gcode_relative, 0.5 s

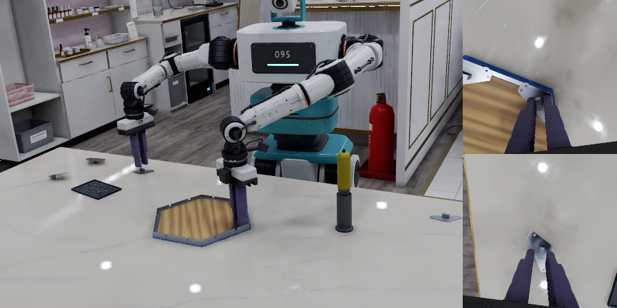R 200 -518 36, -1 0 -100, 95 -30 -1, 20. L 525 -25 24, 0 0 -100, 58 81 0, 14. Base. Camera 1833 517 721, -87 -37 -34, -36 93 -7

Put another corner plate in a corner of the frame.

T1 G91 G1 X3.0 Y0.3 Z-19.5 A0.0 B0.1 C0.4 S19.6
